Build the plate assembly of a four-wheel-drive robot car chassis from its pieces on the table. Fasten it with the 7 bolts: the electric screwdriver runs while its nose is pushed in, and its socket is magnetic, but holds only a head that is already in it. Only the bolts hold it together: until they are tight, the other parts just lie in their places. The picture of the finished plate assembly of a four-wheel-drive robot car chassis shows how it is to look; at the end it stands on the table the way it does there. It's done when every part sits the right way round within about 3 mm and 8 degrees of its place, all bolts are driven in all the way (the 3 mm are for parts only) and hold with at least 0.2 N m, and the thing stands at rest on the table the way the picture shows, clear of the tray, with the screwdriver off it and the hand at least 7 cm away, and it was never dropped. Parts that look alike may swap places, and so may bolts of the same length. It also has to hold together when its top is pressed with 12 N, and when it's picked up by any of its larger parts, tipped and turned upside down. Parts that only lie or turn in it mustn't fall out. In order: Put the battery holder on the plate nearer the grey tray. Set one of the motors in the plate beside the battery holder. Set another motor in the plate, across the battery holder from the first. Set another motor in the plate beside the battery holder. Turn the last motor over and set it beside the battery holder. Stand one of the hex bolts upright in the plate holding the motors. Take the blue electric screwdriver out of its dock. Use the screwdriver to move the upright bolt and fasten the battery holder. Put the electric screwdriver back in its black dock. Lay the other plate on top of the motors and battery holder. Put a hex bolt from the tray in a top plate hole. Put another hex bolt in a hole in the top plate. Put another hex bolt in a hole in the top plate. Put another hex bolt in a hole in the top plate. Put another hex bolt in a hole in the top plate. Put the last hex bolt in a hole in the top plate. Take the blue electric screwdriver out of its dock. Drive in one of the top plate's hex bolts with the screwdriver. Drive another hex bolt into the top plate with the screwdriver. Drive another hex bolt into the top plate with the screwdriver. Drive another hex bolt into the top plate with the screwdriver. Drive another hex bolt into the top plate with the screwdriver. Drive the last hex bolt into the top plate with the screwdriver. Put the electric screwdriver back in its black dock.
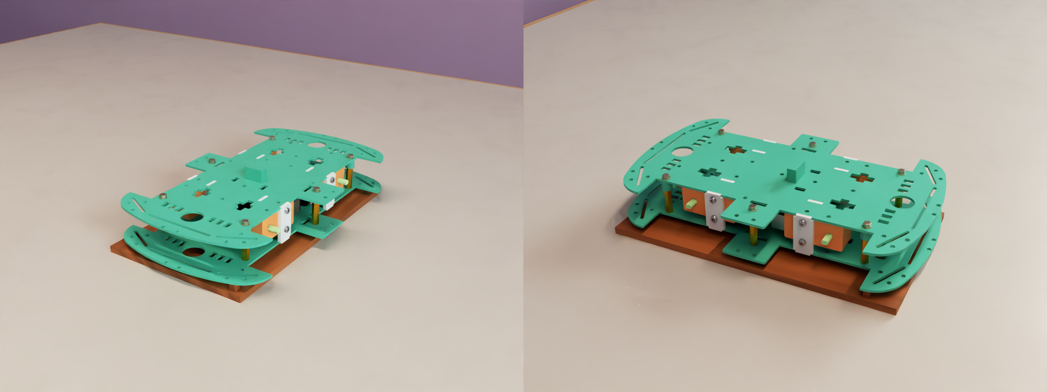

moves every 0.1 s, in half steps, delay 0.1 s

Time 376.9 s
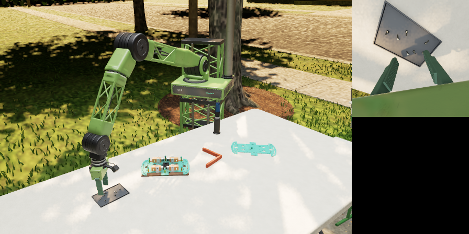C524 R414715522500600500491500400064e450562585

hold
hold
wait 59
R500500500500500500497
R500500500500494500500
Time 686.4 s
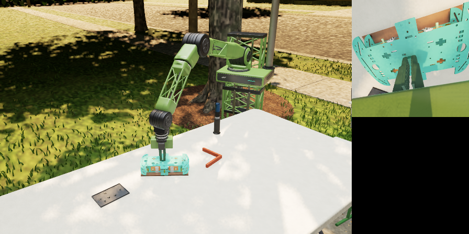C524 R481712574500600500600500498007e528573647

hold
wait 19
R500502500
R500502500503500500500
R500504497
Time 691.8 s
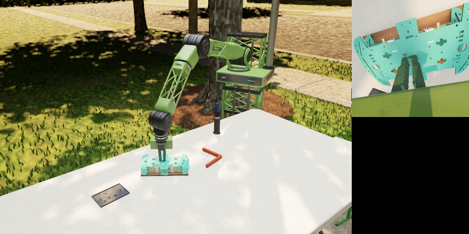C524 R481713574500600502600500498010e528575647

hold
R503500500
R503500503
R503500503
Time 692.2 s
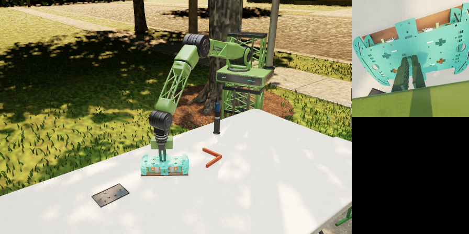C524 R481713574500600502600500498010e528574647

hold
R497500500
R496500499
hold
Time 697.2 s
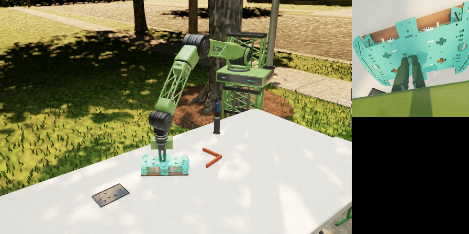C524 R481713574500600502600500498010e528575647

R504500501
hold
hold
hold
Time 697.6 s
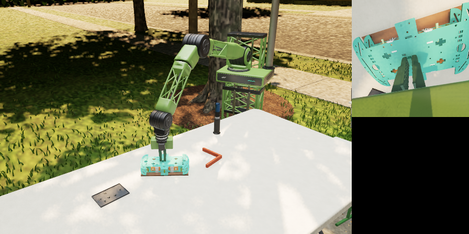C524 R481713574500600502600500498010e528574647

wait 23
R500500500500498500503
R498500499497498500500
R498502499494500500500
hold
R500500500500500500500
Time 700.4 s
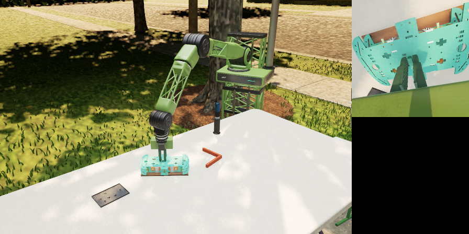C524 R481713574500600499600500499013e528574647

hold
R500500500500500500487
hold
hold
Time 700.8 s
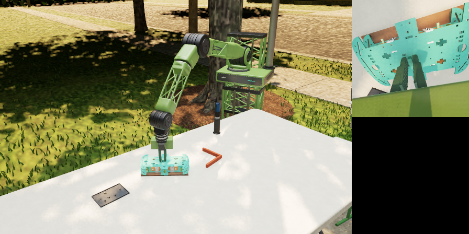C524 R481713574500600500600500499008e528574647

hold
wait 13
R500498500
R500494500
R500492500
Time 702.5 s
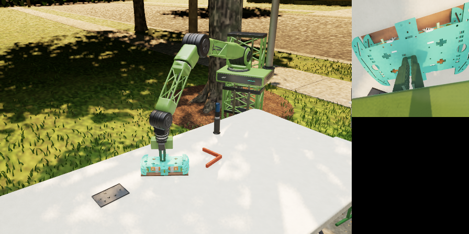C524 R481713574500600500600500499007e528573647

R500492500
R500494500
hold
hold
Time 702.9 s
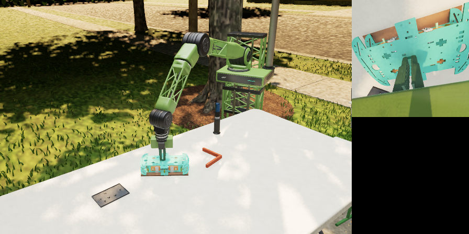C524 R481711574500600500600500499007e528572647

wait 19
R500502500501500498500
R500504503503500500500
R500506503503500500500
R502504501
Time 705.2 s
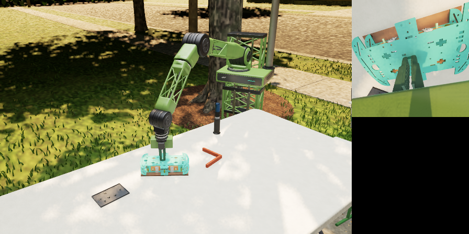C524 R481712574500600501600500499007e528574647

R500506500
R500506500
hold
R500502497
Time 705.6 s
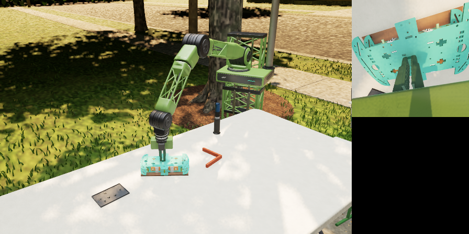C524 R481713574500600501600500499007e528574647

hold
hold
R501502498
hold
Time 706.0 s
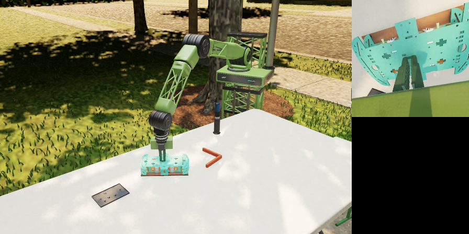C524 R481713574500600501600500499007e528575647

hold
hold
R500502500
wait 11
R500502500500500500515
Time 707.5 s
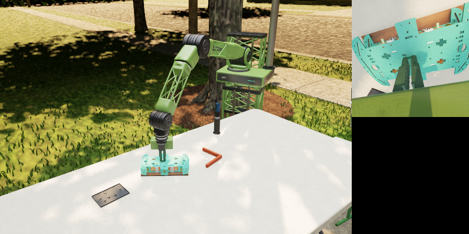C524 R481713574500600501600500499007e528575647

R500502500500500500503
R499500502
hold
hold
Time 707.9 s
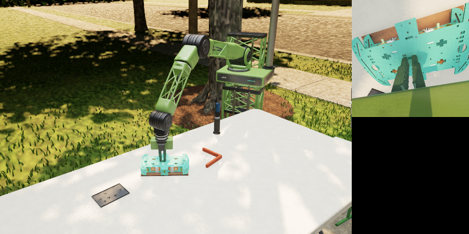C524 R481713574500600501600500499010e528575647

R498500499
hold
R500500500
R503500500
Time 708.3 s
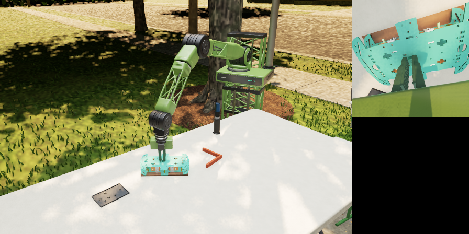C524 R481713574500600501600500499010e528575647

R503500500
R503500500
R504500498
hold
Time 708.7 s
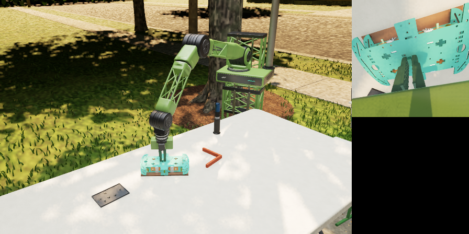C524 R481713574500600501600500499010e528574647

R498500499
hold
R497500500
R497500500
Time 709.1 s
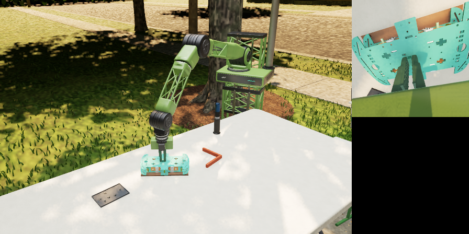C524 R481713573500600501600500499010e528575647

R496500502
hold
R502500501
R504500501
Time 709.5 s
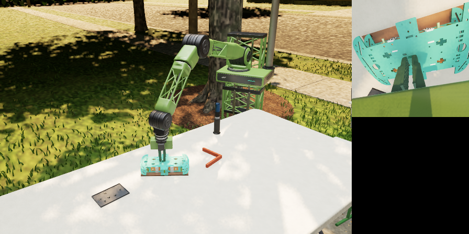C524 R481713574500600501600500499010e528575647

hold
hold
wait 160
R500500500500500500505
R500498500
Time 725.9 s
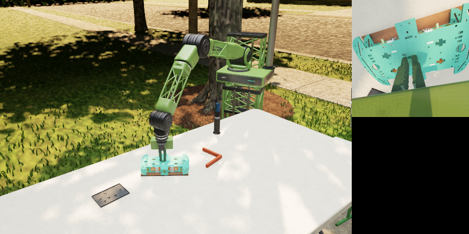C524 R481713574500600501600500499014e528574647

R500494500
R500486500
R500480500
R500476500
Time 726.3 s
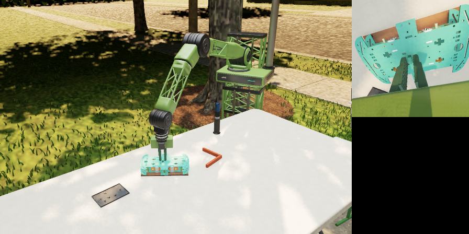C524 R481710574500600501600500499015e528572647

R498474499500500500504
R498480499
R500488500
R500494500500500500497
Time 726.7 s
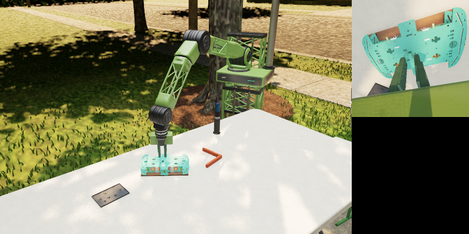C524 R481706574500600501600500499019e529569648

hold
hold
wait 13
R501500498 B502500500
B508497500
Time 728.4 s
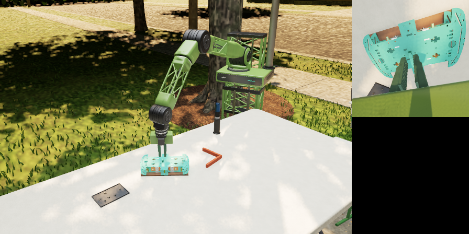C524 R481706574500600501600500499016e529569648

B517492500
B528487500
B537482500
B545479500
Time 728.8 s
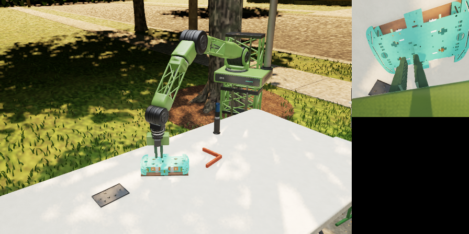C524 R473705568500600501600500499016e518569641

B551477500
B555474501
B557473500
B558473500
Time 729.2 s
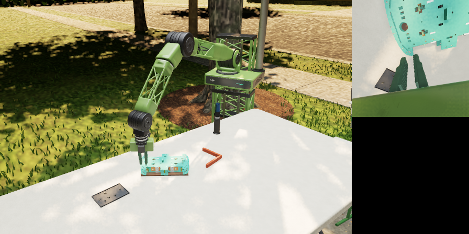C524 R452706553500600501600500499016e497569626

B557474500
B554475500
B549477500
B543480500
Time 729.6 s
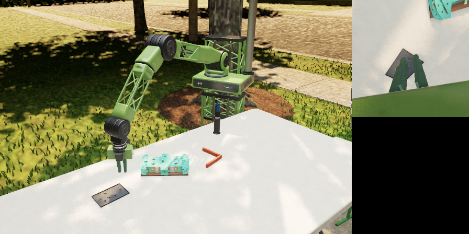C524 R429706538500600501600500499016e475569610

B535484500
B526488501
B516492500
hold
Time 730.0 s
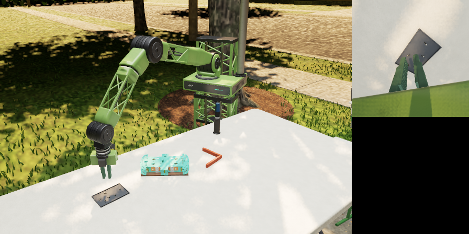C524 R417706528500600501600500499016e464569603

hold
hold
hold
hold
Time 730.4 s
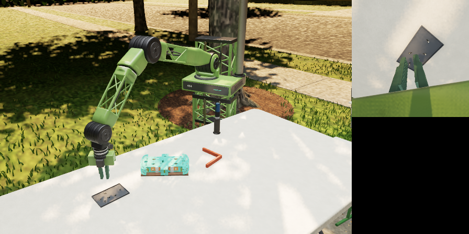C524 R416706528500600501600500499016e464569603

hold
hold
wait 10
R500500500500500500503
R498504496500504500500
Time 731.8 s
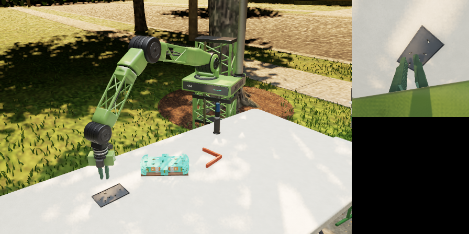C524 R416706528500600501600500499016e464569603

R496510489500508500504
R493522478500518500500
R491532465499530502503
R487538457499536502500
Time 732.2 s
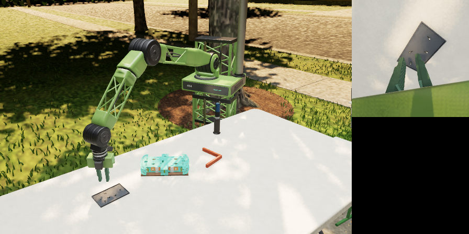C524 R415709525500600501599500488027e463577600

R487542457497536500500
R489536464497530500500
R493522475500520500500
R496510486500510500500
